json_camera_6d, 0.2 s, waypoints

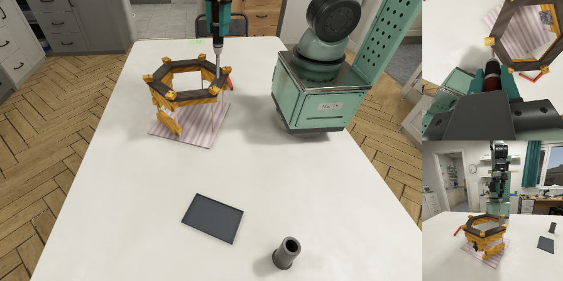R 18 -296 577, 1 70 71, -75 -47 47, 29. Camera 584, -1 -70 -72
{"arm": {"position": [0.018, -0.296, 0.577], "rotation": [-0.662, 0.538, -0.521, -0.749, -0.466, 0.471], "gripper": 0.029}}

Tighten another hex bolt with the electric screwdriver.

{"arm": {"position": [0.014, -0.283, 0.575], "rotation": [-0.662, 0.536, -0.523, -0.749, -0.466, 0.471], "gripper": 0.000}}
